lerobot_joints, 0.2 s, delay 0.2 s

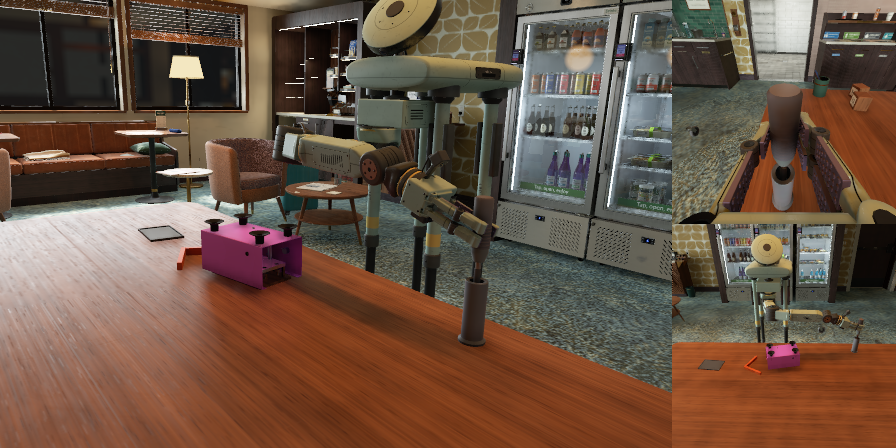R joints -5 100 -93 86 -71 17 -10, 594 658 204, -6 94 -33, 100 6 1, 31. Torso joints 574. Base. Camera 1324 1181 419, -61 -76 -24, -78 62 2
{"j1.pos": -5.0, "j2.pos": 99.8, "j3.pos": -92.7, "j4.pos": 86.0, "j5.pos": -71.0, "j6.pos": 17.4, "j7.pos": -9.9, "grip.pos": 26, "t1.pos": 574.4, "forward.pos": 0.0, "left.pos": 0.0, "turn_left.pos": 0.0}

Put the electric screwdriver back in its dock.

{"j1.pos": -5.1, "j2.pos": 97.8, "j3.pos": -95.8, "j4.pos": 86.8, "j5.pos": -73.0, "j6.pos": 14.1, "j7.pos": -9.7, "grip.pos": 0, "t1.pos": 574.5, "forward.pos": -0.1, "left.pos": -0.2, "turn_left.pos": 0.0}
